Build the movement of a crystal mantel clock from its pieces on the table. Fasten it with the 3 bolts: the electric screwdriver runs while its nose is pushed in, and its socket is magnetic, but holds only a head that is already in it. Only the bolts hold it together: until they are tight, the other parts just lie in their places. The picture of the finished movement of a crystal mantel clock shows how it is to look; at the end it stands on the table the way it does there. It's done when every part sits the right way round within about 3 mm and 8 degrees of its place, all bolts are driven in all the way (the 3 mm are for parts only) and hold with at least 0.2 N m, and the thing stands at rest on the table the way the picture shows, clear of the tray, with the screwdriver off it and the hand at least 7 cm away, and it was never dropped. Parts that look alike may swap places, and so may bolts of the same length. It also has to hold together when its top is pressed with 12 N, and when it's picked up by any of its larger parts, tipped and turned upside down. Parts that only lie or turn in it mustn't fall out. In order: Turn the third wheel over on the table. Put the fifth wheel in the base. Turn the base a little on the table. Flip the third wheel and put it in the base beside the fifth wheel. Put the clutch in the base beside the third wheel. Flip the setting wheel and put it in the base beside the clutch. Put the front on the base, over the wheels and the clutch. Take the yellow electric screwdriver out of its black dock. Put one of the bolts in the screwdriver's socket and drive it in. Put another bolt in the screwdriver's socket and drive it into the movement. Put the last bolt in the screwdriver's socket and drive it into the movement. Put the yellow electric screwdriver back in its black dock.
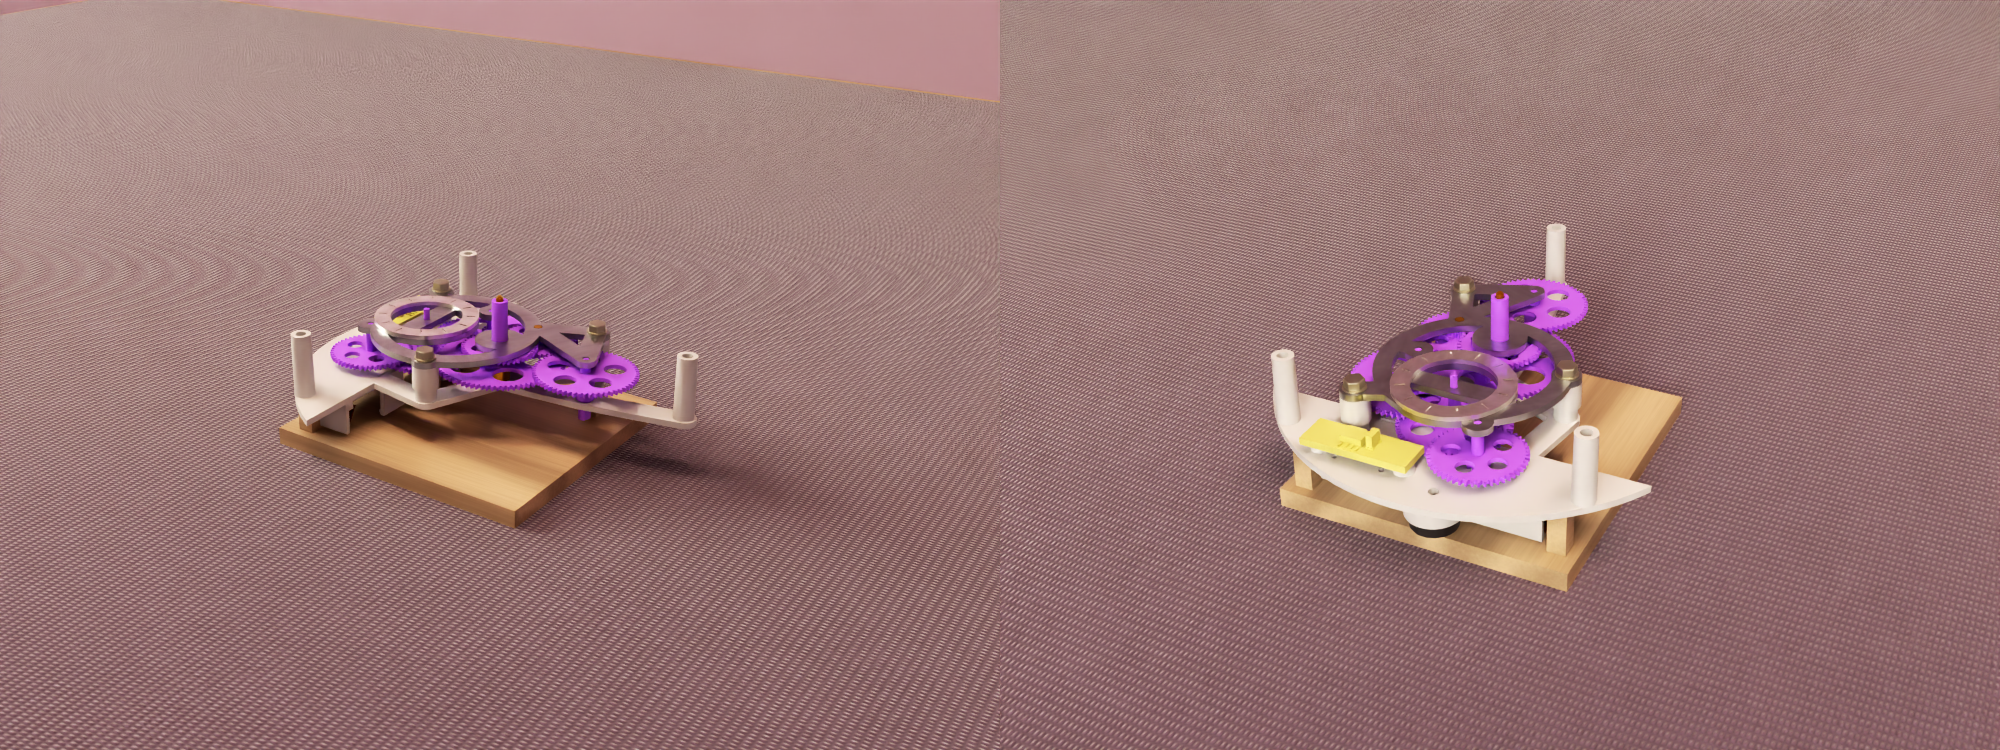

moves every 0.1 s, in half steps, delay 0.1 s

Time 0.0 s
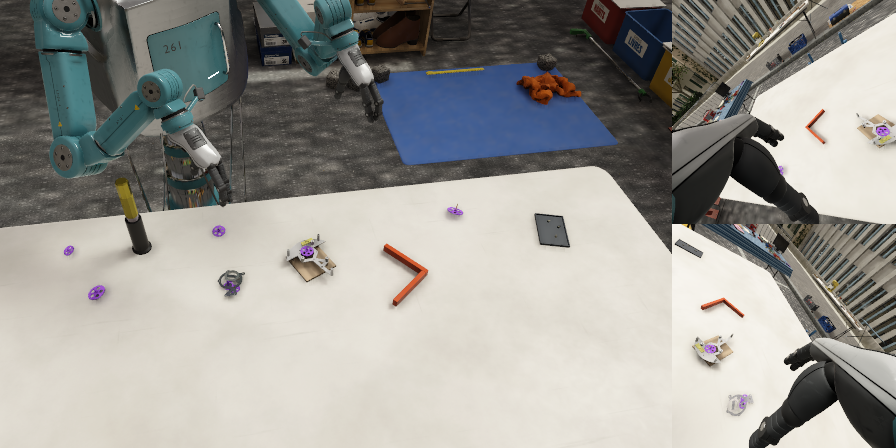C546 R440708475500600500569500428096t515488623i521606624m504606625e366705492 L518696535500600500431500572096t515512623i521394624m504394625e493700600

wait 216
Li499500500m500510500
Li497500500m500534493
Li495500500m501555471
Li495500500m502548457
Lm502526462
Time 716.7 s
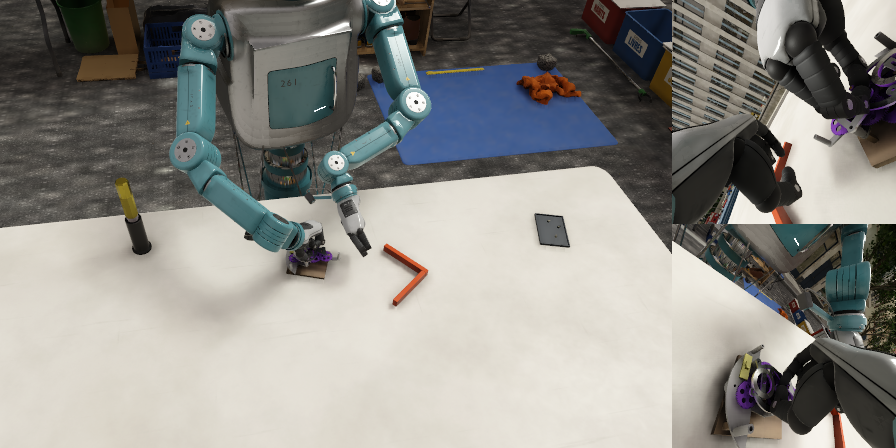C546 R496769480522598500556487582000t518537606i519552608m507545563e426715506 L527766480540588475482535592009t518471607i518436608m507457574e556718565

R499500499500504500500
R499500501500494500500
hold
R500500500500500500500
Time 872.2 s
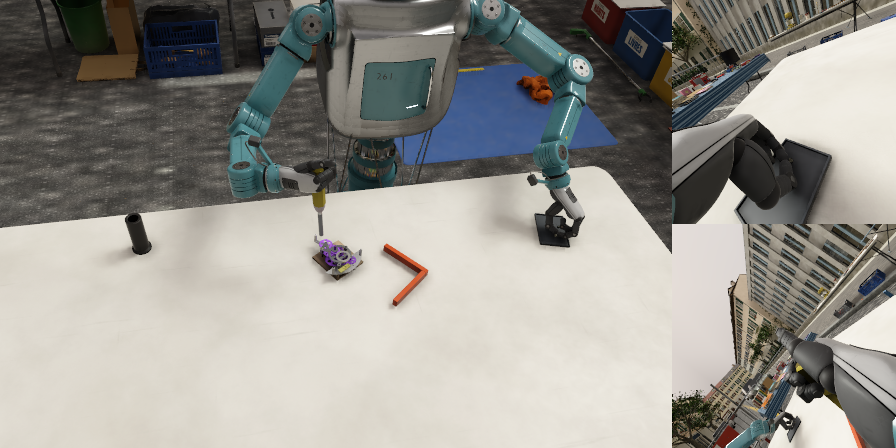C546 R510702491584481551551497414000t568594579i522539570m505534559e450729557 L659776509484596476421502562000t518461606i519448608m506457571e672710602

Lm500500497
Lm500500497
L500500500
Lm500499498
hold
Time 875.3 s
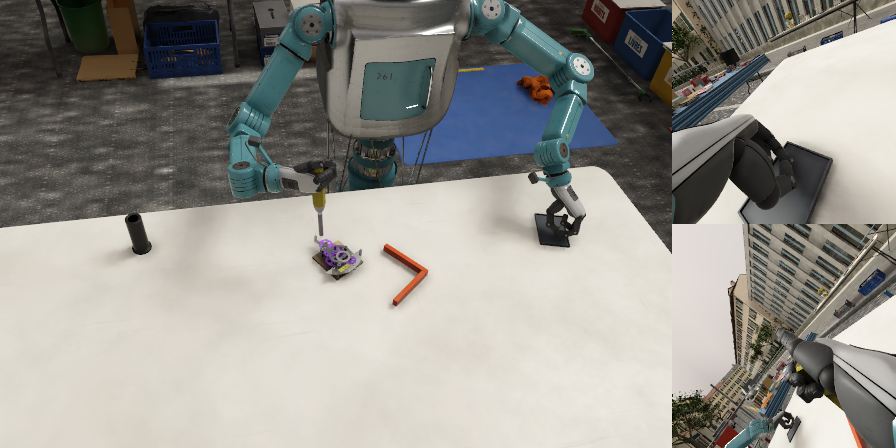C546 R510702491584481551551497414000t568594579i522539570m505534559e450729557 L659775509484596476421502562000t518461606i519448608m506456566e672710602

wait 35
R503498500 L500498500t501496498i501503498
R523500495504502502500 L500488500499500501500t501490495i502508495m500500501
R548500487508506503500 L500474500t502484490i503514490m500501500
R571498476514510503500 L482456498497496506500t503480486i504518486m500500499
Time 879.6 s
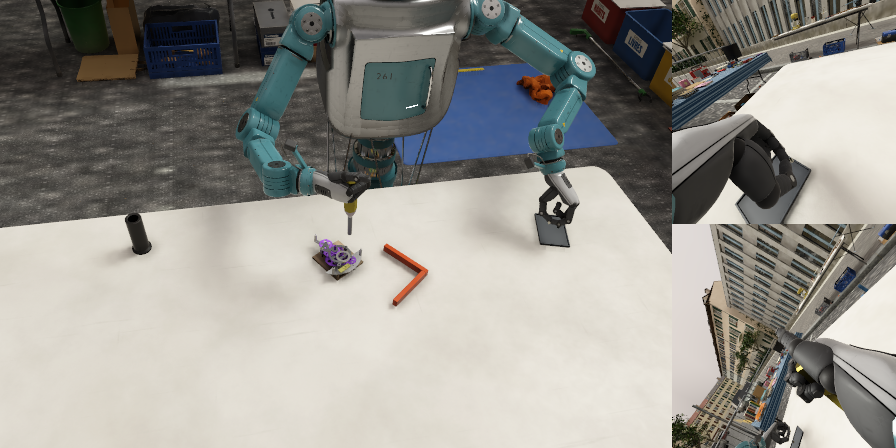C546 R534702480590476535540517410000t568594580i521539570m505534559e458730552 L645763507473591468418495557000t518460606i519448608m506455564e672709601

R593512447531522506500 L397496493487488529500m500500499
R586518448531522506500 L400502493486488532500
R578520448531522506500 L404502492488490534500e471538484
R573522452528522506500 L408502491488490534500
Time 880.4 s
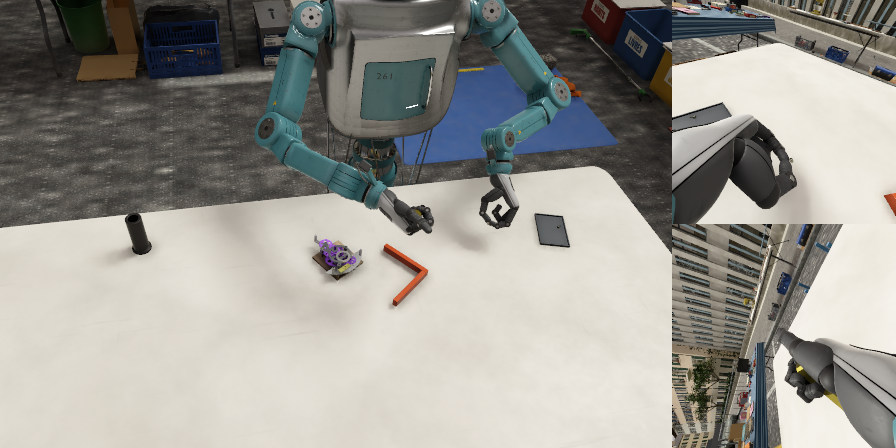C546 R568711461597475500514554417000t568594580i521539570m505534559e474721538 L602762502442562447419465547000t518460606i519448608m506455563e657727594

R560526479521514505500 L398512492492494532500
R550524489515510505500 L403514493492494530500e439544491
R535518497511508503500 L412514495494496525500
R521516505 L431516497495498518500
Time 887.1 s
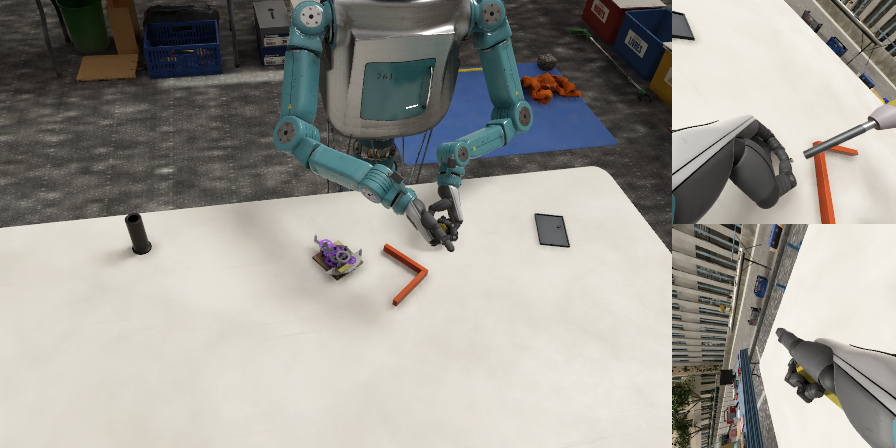C546 R580719460597479489506565424000t568594580i522539570m505534559e483723537 L571767499430539440430445546000t518460606i519448608m506455563e636740591

L500490500504502499500
L499490493504502499500
L497488489504502499500
L499490490506502497500
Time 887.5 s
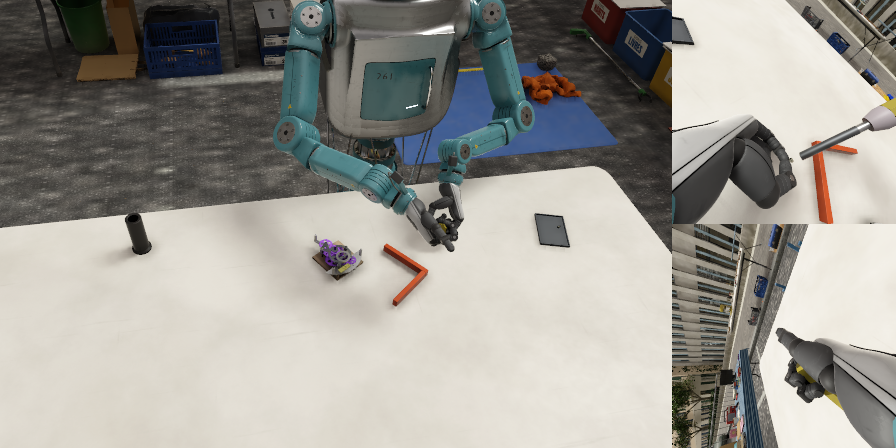C546 R580719460597479489506565424000t568594580i522539570m505534559e483723537 L571765498429542443430444545000t518460606i519448608m506455563e636739589

L500492494503502497500
L500494497
hold
L499498499
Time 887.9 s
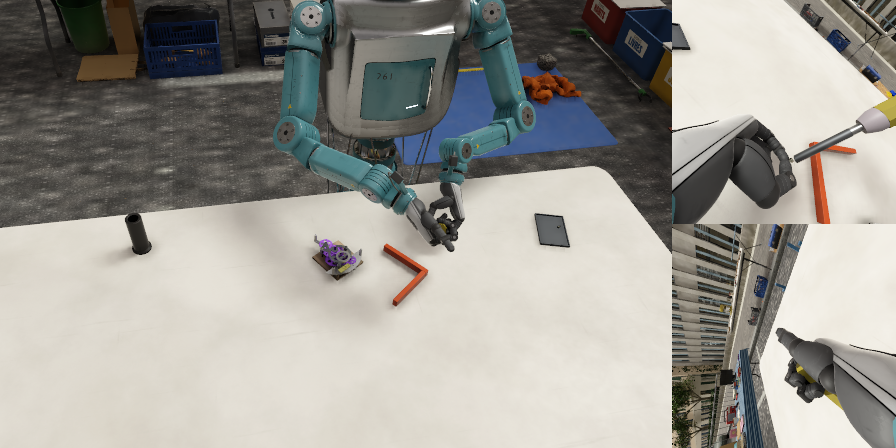C546 R580719460597479489506565424000t568594580i522539570m505534559e483723537 L571764497429543444430445545000t518460606i519448608m506455563e636738587

L497498500
L497498500
L497498503
L499498501496502498500
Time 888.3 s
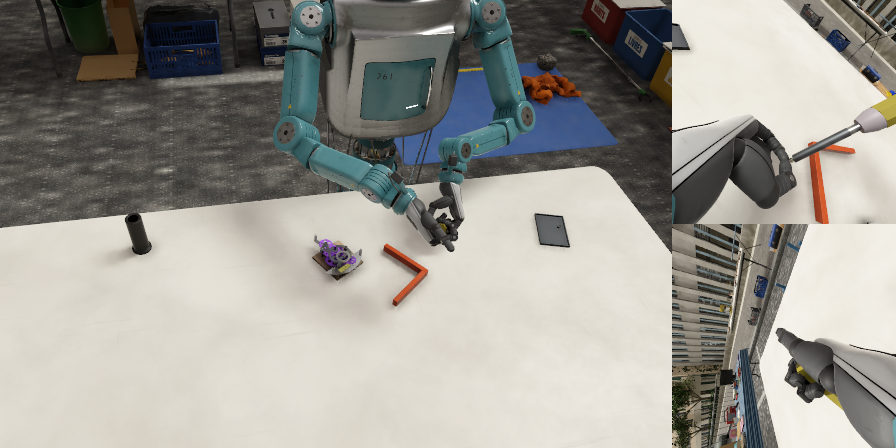C546 R580719460597479489506565424000t568594580i522539570m505534559e483723537 L570763497429543444430445545000t518460606i519448608m506455563e636738587

L500498500489508494500
L500498497483514491500
L502498496480516488500
L502496493482514490500
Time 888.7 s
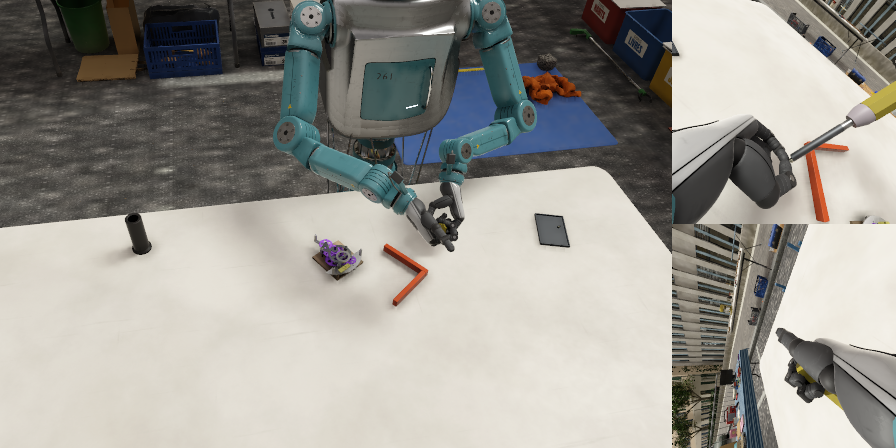C546 R580718460597479489506564424000t568594580i522539570m505534559e483723537 L570763497427542445431454556000t517460606i519448608m506455563e638738588

L500492489
L499488487
L497488489e500492486
L499488490
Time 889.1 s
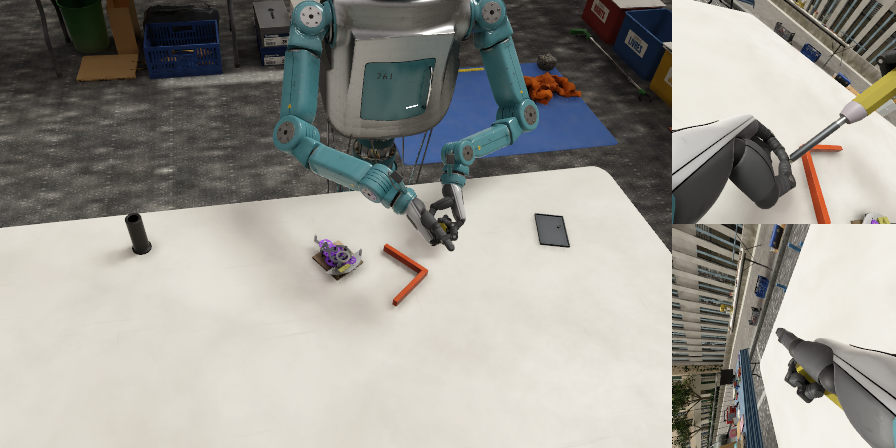C546 R579718459597479490506564423000t568594580i522539570m505534559e483722537 L570762495427541446432458560000t516460606i519448608m506455563e639737587

hold
L499490493
hold
L499494499t505481486
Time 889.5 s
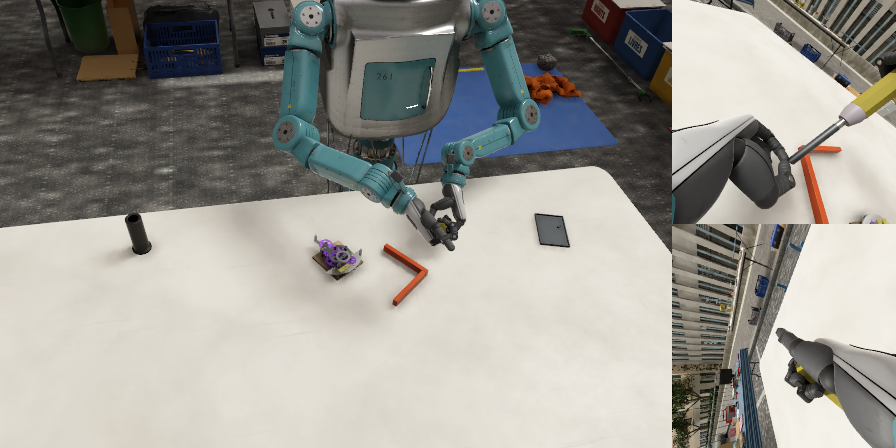C546 R579718459597479490506564423000t568594580i522539570m505534559e483722537 L570762495427541446432458560000t516459606i519448609m506455563e639737587

Ri500502493 L500500503i504518486
L501504507
L503506509
L501506507
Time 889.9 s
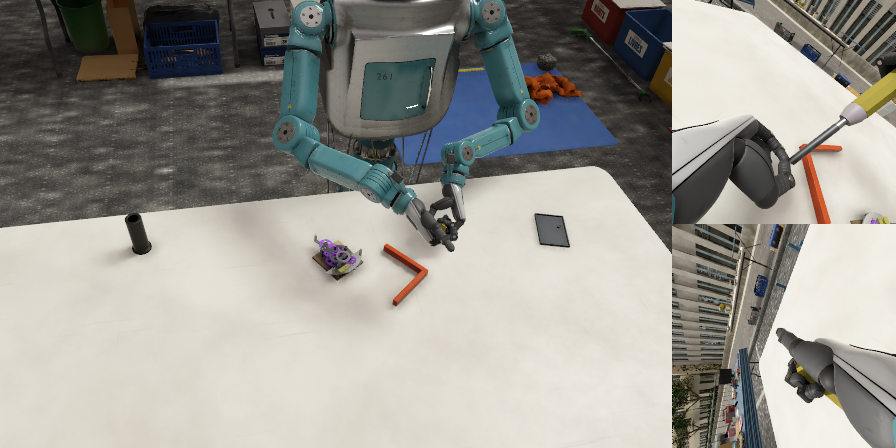C546 R580719460597479490506565424000t567594580i522539570m505534559e483723537 L570763496426541446432458561000t516459606i519449608m506455563e639737588

L501504504
L500504503t503485491i503513490m500500501
Ri501502493
Lt503486491
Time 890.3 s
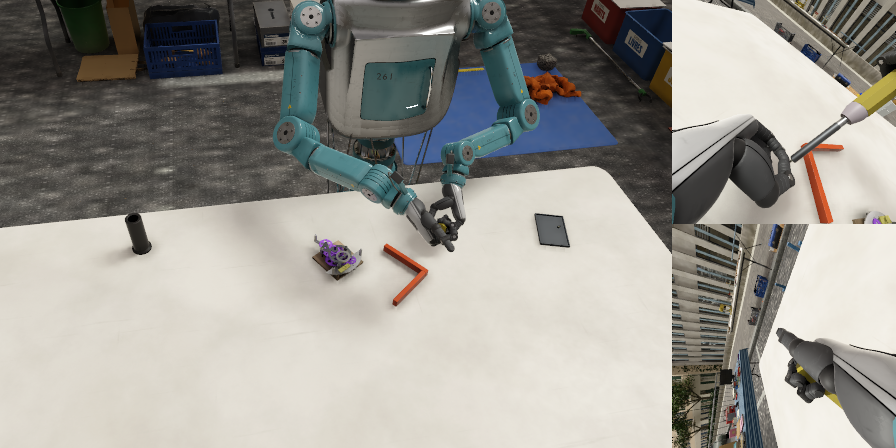C546 R580719460597479489506564424000t567594580i522538569m505534558e483723537 L570763497427541446432458560000t517458606i519450608m507455563e639738589

L500500500t503487492i503512491m500500501
L500502503
L501504504m500501501
R500498500501502499500i500502493 L501506507
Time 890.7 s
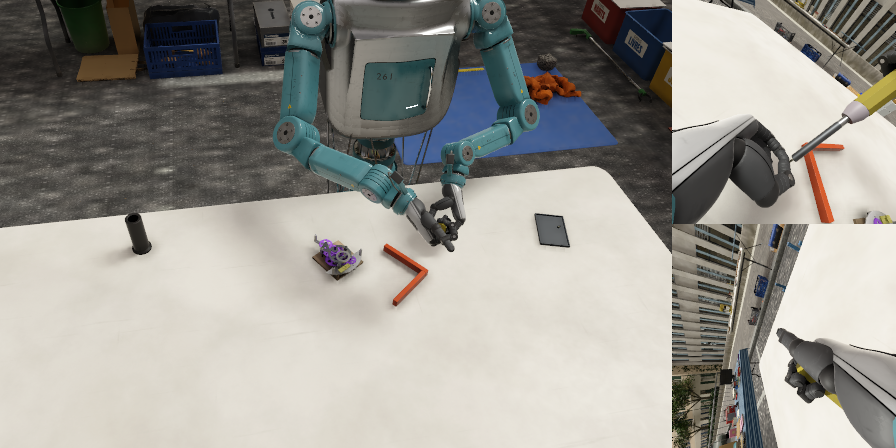C546 R580719460597479490506564424000t567594580i522538569m505534558e483723537 L571764497427541446432458560000t516458606i519450608m507455564e639738589

L501508507m500500501
L500506506
R501500499
R500500500501500501500 L501500501
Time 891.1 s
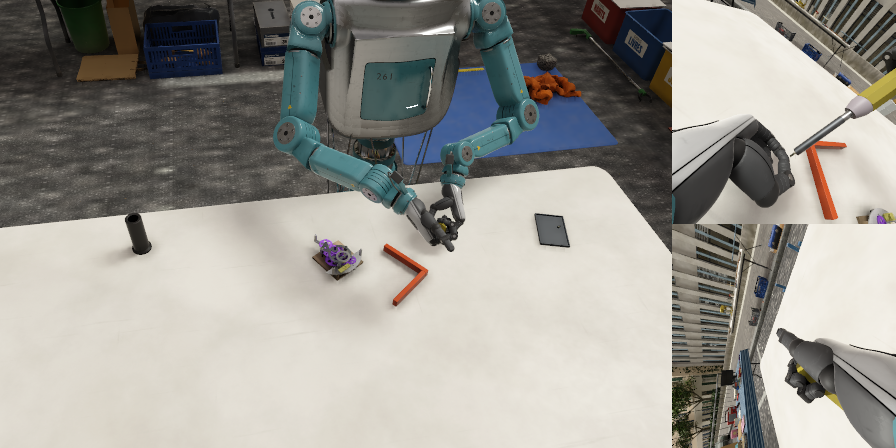C546 R580719460597478489506565424000t567594580i522538569m505534558e483723537 L571765498427541446432458560000t516458606i519450608m507456565e640738591

R500500500
L500500500
hold
hold
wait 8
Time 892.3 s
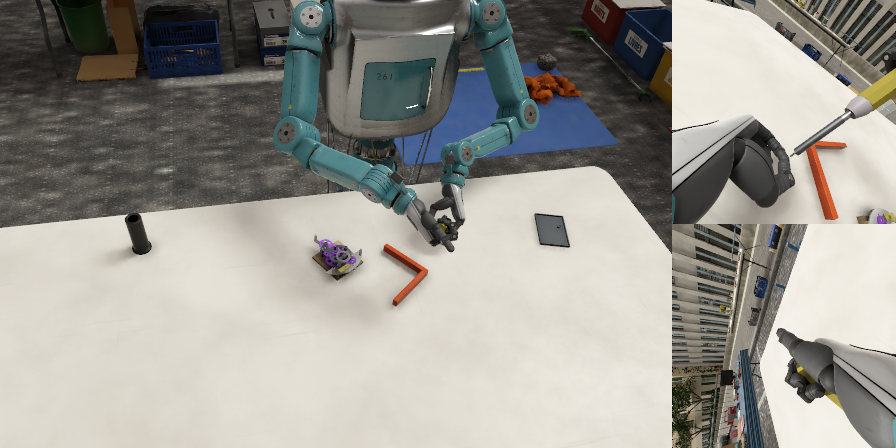C546 R580719460597478489506565424000t567594580i522538569m505534558e483723537 L571765498427541446432458560000t516458606i519450608m507456565e640738591

hold
hold
hold
hold
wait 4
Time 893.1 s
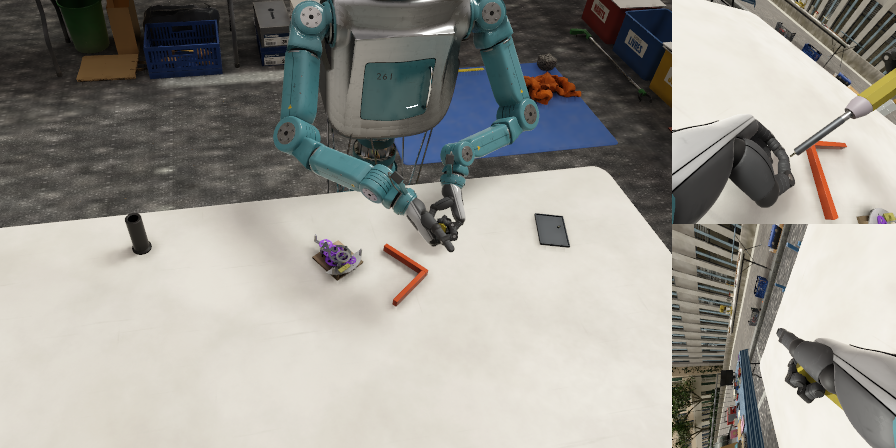C546 R580719460597478489506565424000t567594580i522538569m505534558e483723537 L571765498427541446432458560000t516458606i519450608m507456565e640738591

hold
hold
hold
hold
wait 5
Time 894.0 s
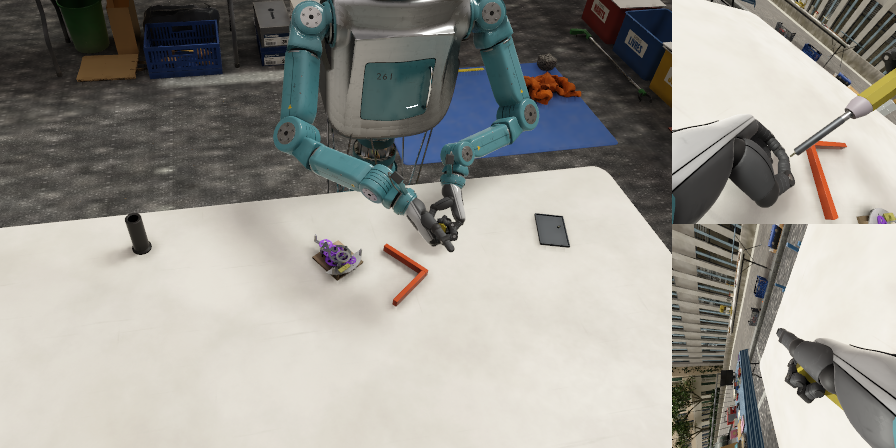C546 R580719460597478489506565424000t567594580i522538569m505534558e483723537 L571765498427541446432458560000t516458606i519450608m507456565e640738591

hold
hold
hold
hold
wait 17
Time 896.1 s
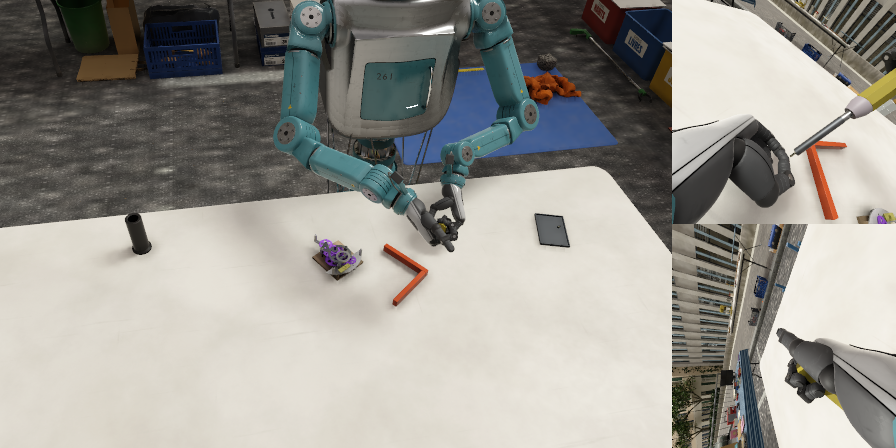C546 R580719460597478489506565424000t567594580i522538569m505534558e483723537 L571765498427541446432458560000t516458606i519450608m507456565e640738591

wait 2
Li503511491
Lt503490494i502508493m500500502
Lt502498497i501500497m500502504
Lt501507501i499492500m500500503
Lt501509502i499490501m500502505
Lt501508502m500500506
hold
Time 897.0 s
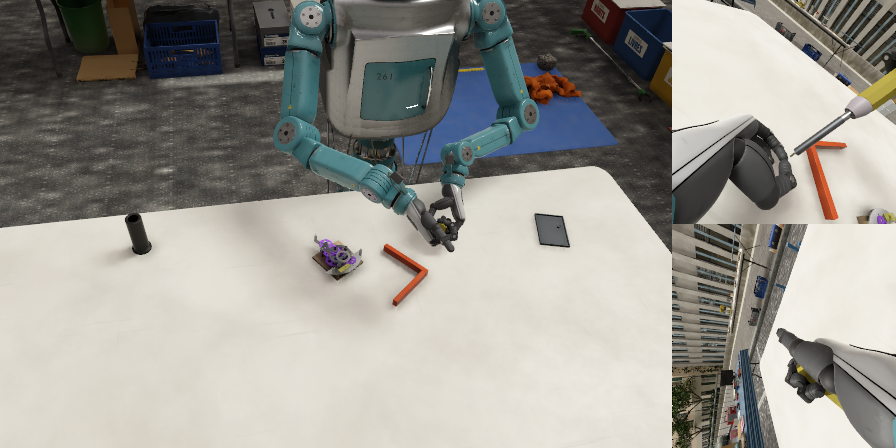C546 R580719460597478489506565424000t567594580i522538569m505534558e483723537 L571765498427541446432458560000t518464606i519442608m507457570e640738591

Lt500501500
hold
R497494494 L512500510499500499500
R492490486499498501500 L528500523497500494500
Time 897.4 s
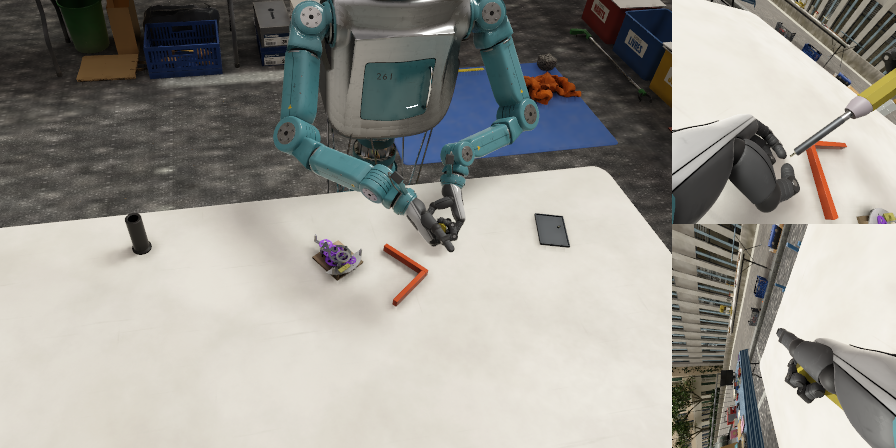C546 R580719460597478489506565424000t567594580i522538569m505534558e483723537 L571765498427541446432458560003t518466607i519439608m507457574e640738591

R473482492491496503500 L517494515492502486500e515494510
R452474507483494502500 L488486490484504477500
R439470522476492504500e430492508 L468482475481504471500
R440470532473490504500 L465484475481504468500
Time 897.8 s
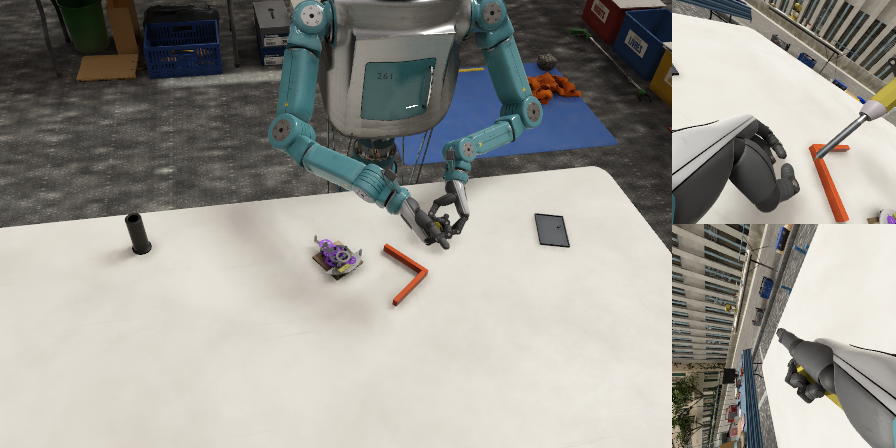C546 R572714460597478494507558419000t567594580i522538569m505534558e474721537 L572763499431546444429472565003t518466607i519439608m507457574e639738590

R444470540472488502500 L469486477482504467500
R445470544470488503500 L471488481484506468500
R444472545469490502500 L471490481484506468500e474494470
R446476548469488502500 L474492481485506467500
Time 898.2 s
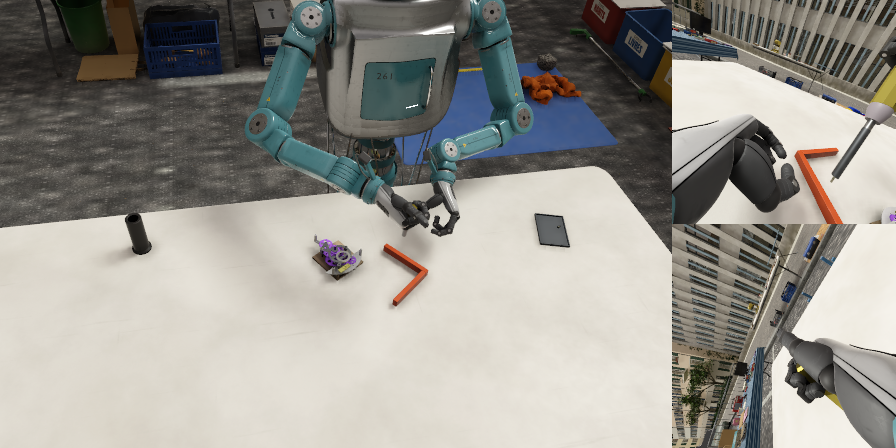C546 R560709468598481505513539409000t567594580i522538569m505534558e461721542 L566761494441554440428498569003t518466607i519439608m507457574e632738584

R448482550470488503500i501502493 L474494481485508467500
R445486550469488502500 L474494484485508467500
R439492549469488502500 L474492484487508466500
R434496552467488503500 L474492484490510466500
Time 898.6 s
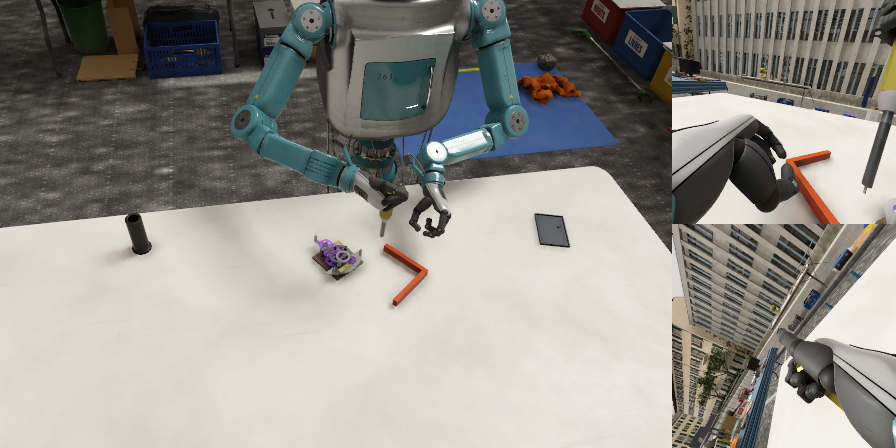C546 R548705479597484517519518404000t567595580i522538568m505534558e453727552 L561760490452561437434523572003t518466607i519439608m507457574e627736579

R431500549470488503500 L474492481490510466500e480482470
R432506545472490502500 L474492481491510467500
R447512531479492501500 L474492481491510467500
R467520520487494501500 L474492481491512467500
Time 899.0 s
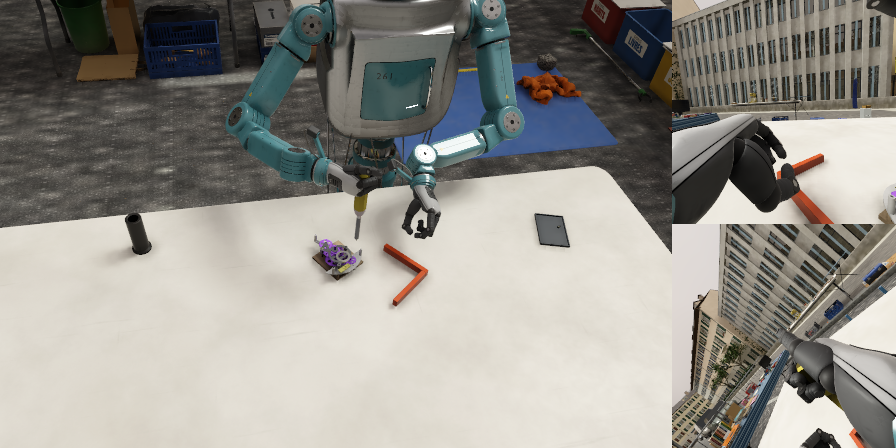C546 R534706489596491525525498403000t567595580i522538568m505534558e449732563 L556758486463567435448543574003t518466607i519439608m507457574e622733572

R484522510 L474492481492512466500
R493520504i500502493 L471492481495512466500
R499516501500498500500 L471494481495512466500e474472470
R500512500 L472496479495512466500
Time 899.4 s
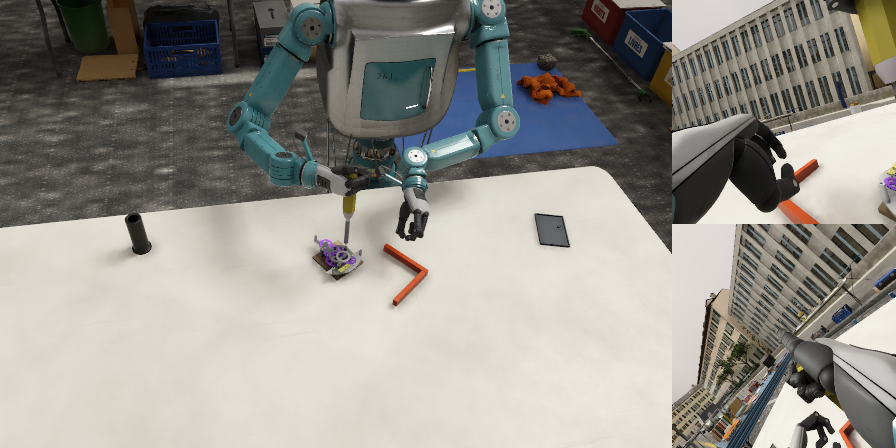C546 R530711491596492528527494404000t566595580i522538568m505534558e450734565 L550757481475572435468557575003t518466607i519439608m507457574e617728567

R500506500 L471494478498512466500
L467494477499514467500
R500500500499500501500 L465494475499514467500
R500500500 L467498477499512470500
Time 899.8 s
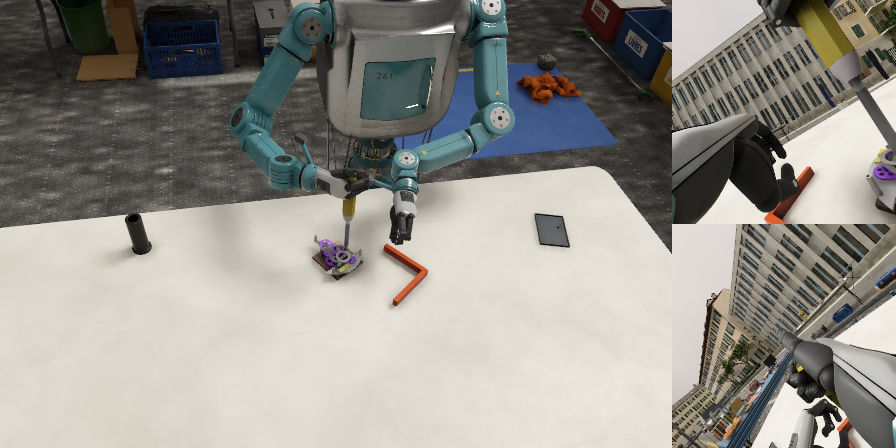C546 R530712491596491528528494404000t566595580i522538568m505534558e451735566 L544756476487575435490564576003t518466607i519439608m507457574e610723561

L471504481501508477500
L479510487502506484500
L490514493500504492500
L497518497500502497500
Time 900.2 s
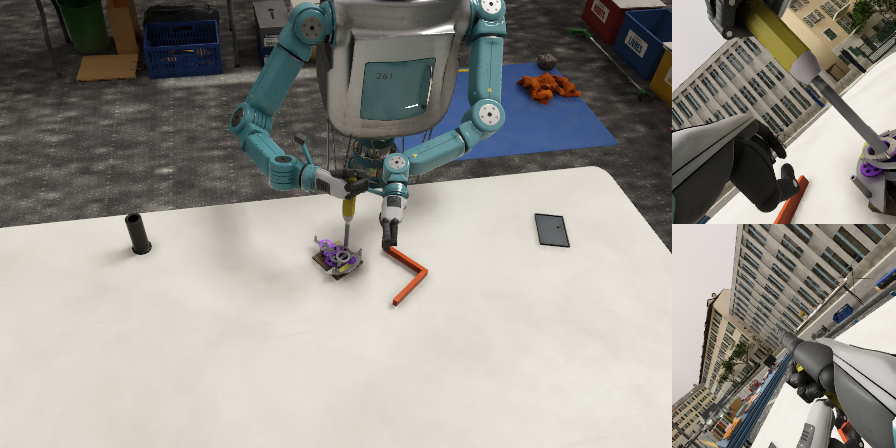C546 R530712491596492528528494404000t566595580i522538568m505534558e451735566 L539757472495577436505564577003t518466607i519439608m507457574e603720560

L500514500
L501506501
hold
hold
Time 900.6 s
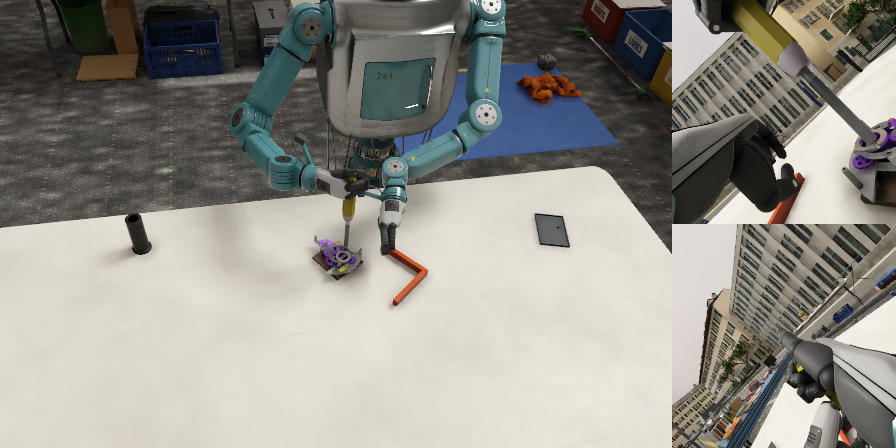C546 R530712491596492528528494404000t566595580i522538568m505534558e451735566 L539760472495577436505564577003t518466607i519439608m507457574e603721560

hold
hold
hold
hold
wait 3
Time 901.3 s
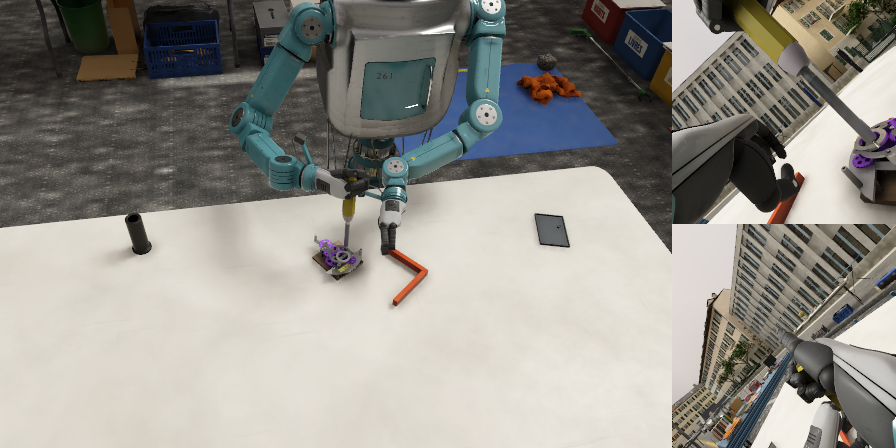C546 R530712491596492528528494404000t566595580i522538568m505534558e451735566 L539760472495577436505564577003t518466607i519439608m507457574e603721560

hold
hold
hold
hold
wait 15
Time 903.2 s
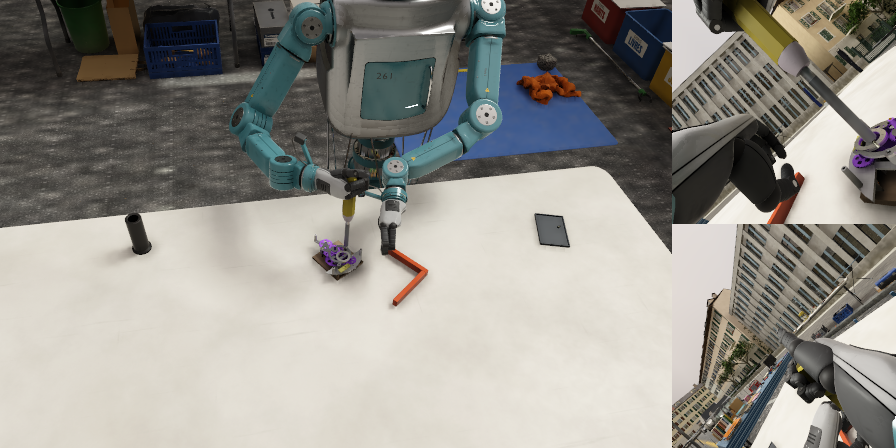C546 R531712491596492528528494404000t566595580i522538568m505534558e451735566 L539760472495577436505564577003t518466607i519439608m507457574e603721560

hold
hold
hold
hold
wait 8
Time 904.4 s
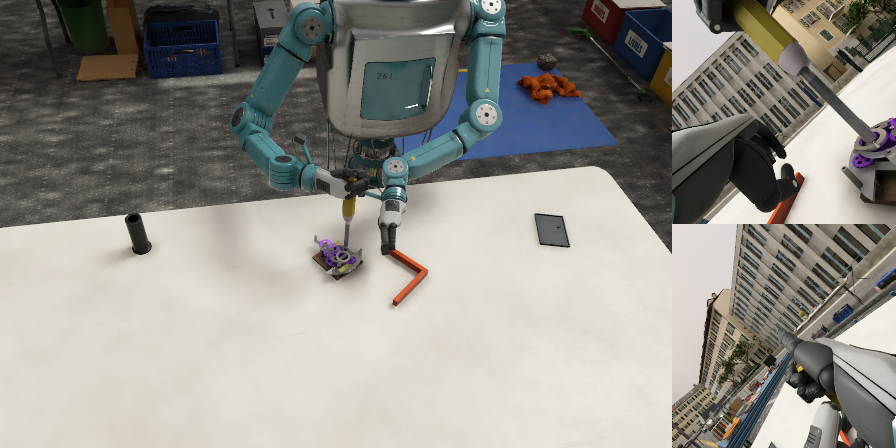C546 R531712491596492528528494404000t566595580i522538568m505534558e451735566 L539760472495577436505564577003t518466607i519439608m507457574e603721560

hold
hold
hold
hold
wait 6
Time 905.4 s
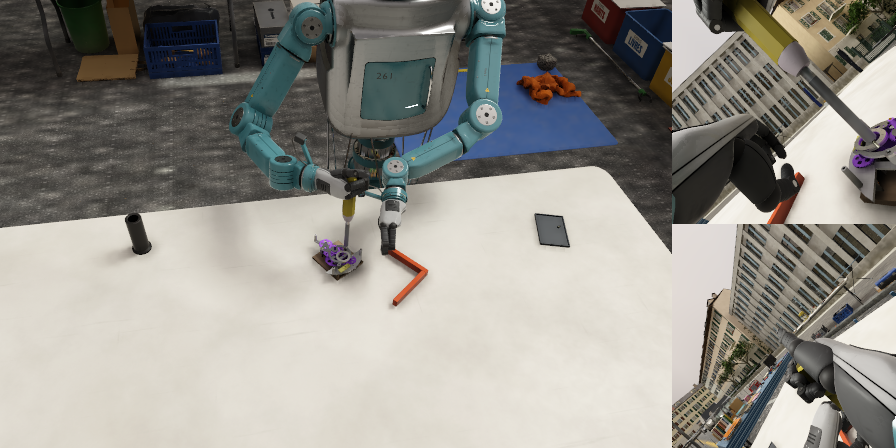C546 R531712491596492528528494404000t566595580i522538568m505534558e451735566 L539760472495577436505564577003t518466607i519439608m507457574e603721560

hold
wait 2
R500500503
R500500508
R498500513
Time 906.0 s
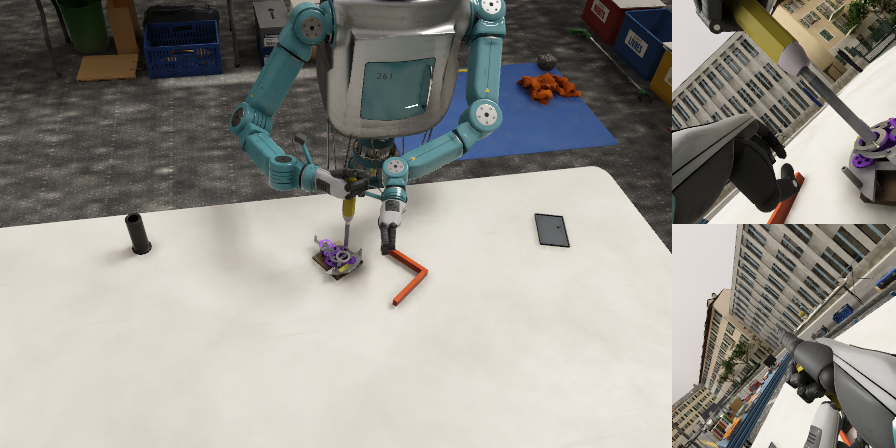C546 R531712491596492528528494404000t566595580i522538568m505534558e450735566 L539760472495577436505564577003t518466607i519439608m507457574e603721560

hold
R500500503
R501502501
hold
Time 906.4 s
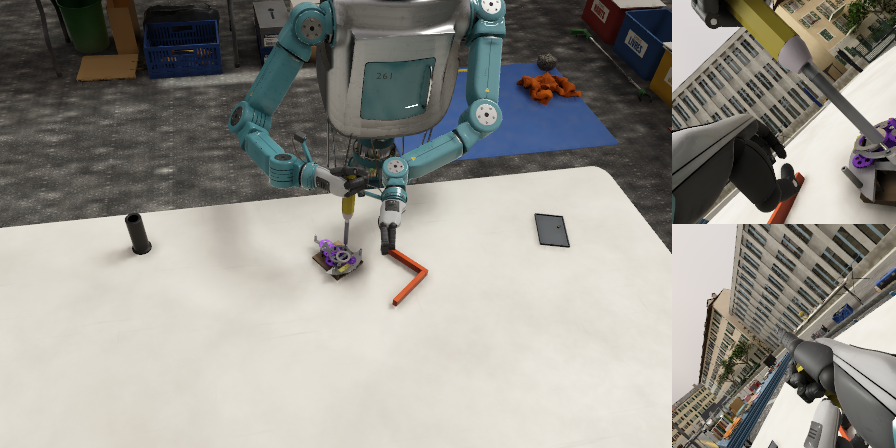C546 R530712493596492528528494404000t566595580i522538568m505534558e450735567 L539760472495577436505564577003t518466607i519439608m507457574e603721560

hold
R500500500
R500502500
R500504500
hold
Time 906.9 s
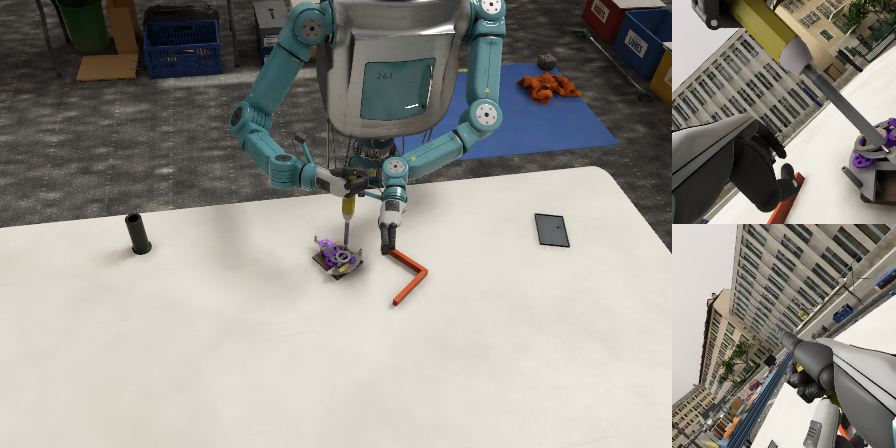C546 R530713493596492528528494404000t566595580i522538568m505534558e450735567 L539760472495577436505564577003t518466607i519439608m507457574e603721560

R501502501
hold
hold
hold
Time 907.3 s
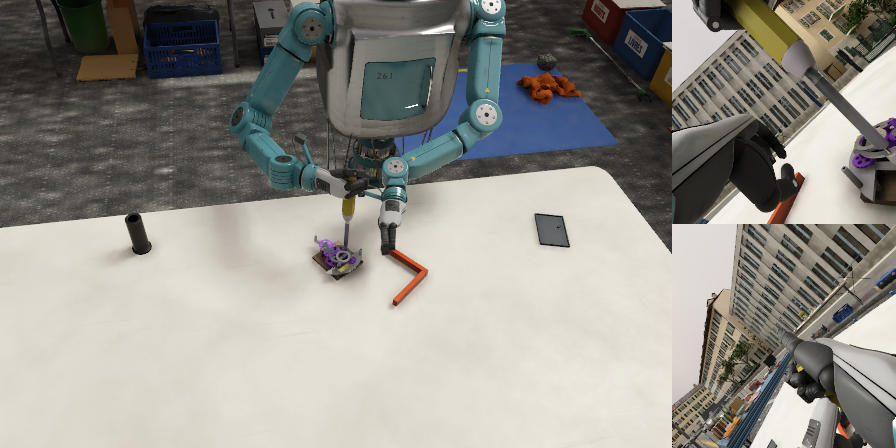C546 R531714493596492528528494404000t566595580i522538568m505534558e450735568 L539760472495577436505564577003t518466607i519439608m507457574e603721560

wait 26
R500502500
R500508500
R499512501
R500512500
R500518500
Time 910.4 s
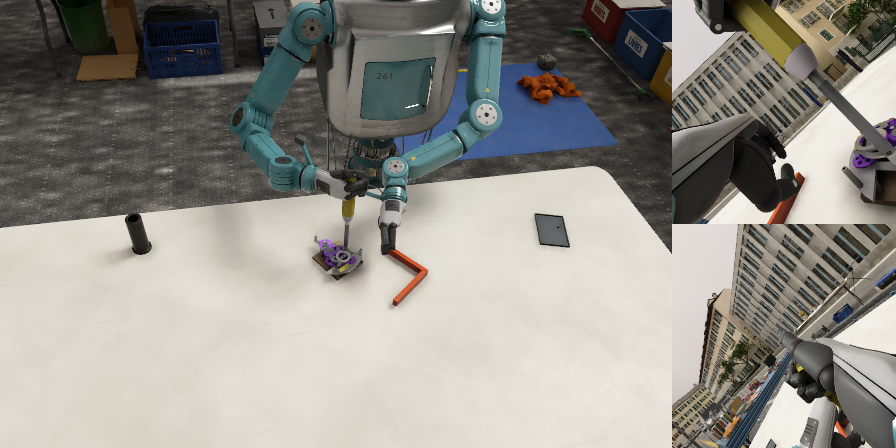C546 R530715493596492528528493404000t566595580i522537568m505534558e451736568 L539759472495577436505564577003t518466607i519439608m507457574e603721560

R500520500
R500522500
R500526497
R500528497 L499502499
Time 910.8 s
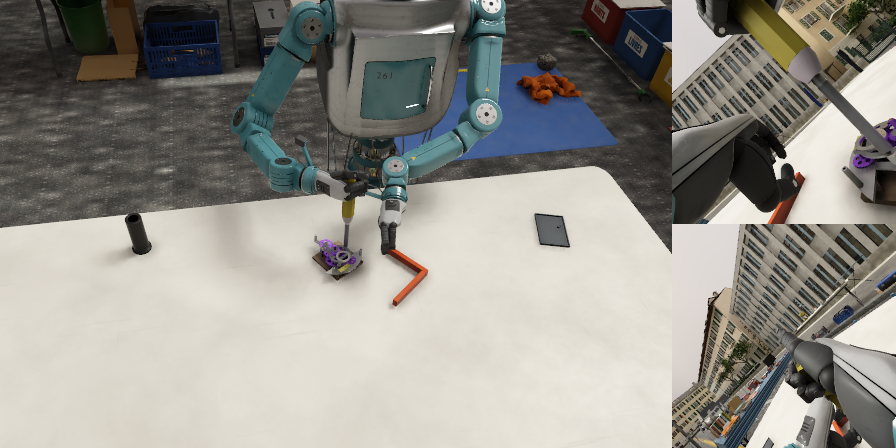C546 R530716493596494528528492404000t567594580i522538568m506534558e451736568 L539759473495577436505564577003t518466607i519439608m507457574e603721560

R500530497i500502493
R499532499
R500532497
R500532497
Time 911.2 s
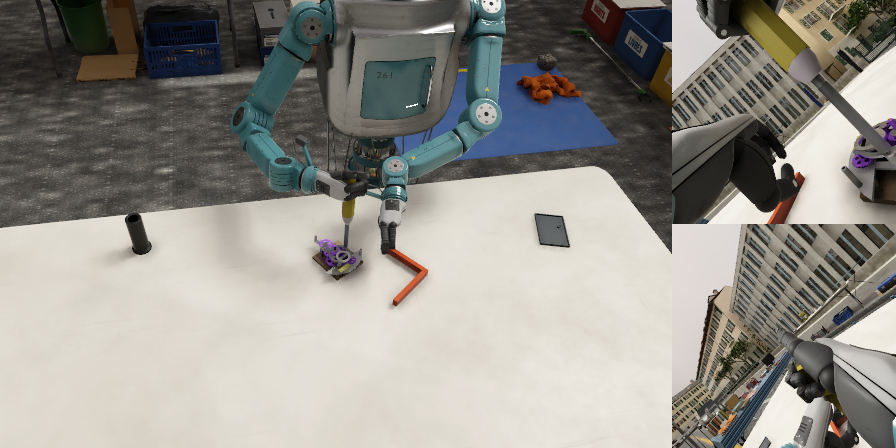C546 R531717493596496528528491404000t567594580i522537568m506534558e451736568 L539759473495577436505564577003t518466607i519439608m507457574e603721560

R500532497
hold
R499534499
hold
